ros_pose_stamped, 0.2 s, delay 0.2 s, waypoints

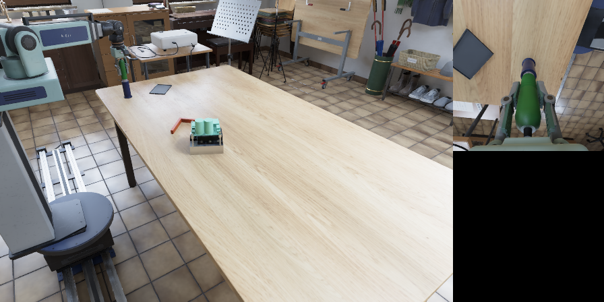R 473 246 911, 1 1 -100, -98 -21 -1, 31. Base. Camera 142 -1405 1428, 43 71 -55, 86 -52 1
pose: {position: {x: 0.4728, y: 0.2456, z: 0.9107}, orientation: {x: -0.777, y: 0.630, z: 0.002, w: 0.006}}
gripper: {position: 0.0306}
base: {forward: 0.0000, left: 0.0000, turn_left: 0.000}

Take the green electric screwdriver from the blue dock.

pose: {position: {x: 0.4738, y: 0.2462, z: 0.9405}, orientation: {x: -0.777, y: 0.630, z: 0.002, w: 0.006}}
gripper: {position: 0.0004}
base: {forward: 0.0000, left: 0.0004, turn_left: 0.000}
